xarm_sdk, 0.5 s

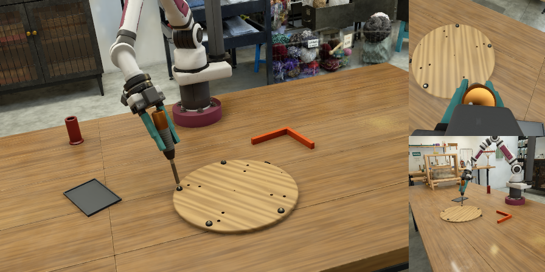R 426 -166 144, 51 26 -82, 43 -90 -2, 32. Camera 1395 -280 634, -88 19 -45, 25 96 -10
arm.set_servo_cartesian([425.7, -165.7, 144.2, -178.5, -34.7, 24.8])
arm.set_gripper_position(345)

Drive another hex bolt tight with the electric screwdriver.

arm.set_servo_cartesian([425.9, -165.5, 140.7, -178.5, -34.7, 24.9])
arm.set_gripper_position(0)
